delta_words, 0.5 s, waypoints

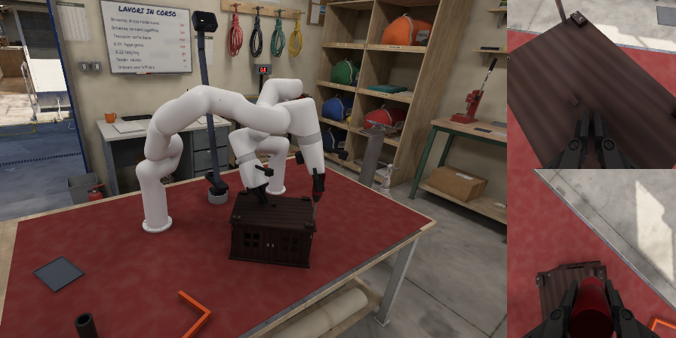R 242 419 815, 32 95 -7, -21 0 -98, 36. L 62 554 924, 41 81 -43, -72 0 -69, 7. Camera 762, 2 42 91, 100 -5 0

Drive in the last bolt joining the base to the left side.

R left 1 down 8 near 1 tipleft 1 close 10 L right 0 open 1
